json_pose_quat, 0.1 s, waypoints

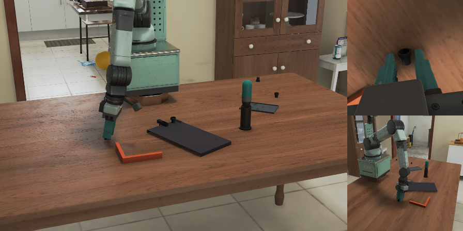R 397 -251 26, -9 -20 -98, -91 42 0, 29. Camera 1975 -530 685, -89 30 -35, 32 95 -1
{"arm": {"position": [0.397, -0.251, 0.026], "rotation": [0.093, 0.533, -0.839, 0.060], "gripper": 0.029}}

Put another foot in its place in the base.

{"arm": {"position": [0.395, -0.255, 0.025], "rotation": [-0.035, 0.533, -0.845, -0.024]}}
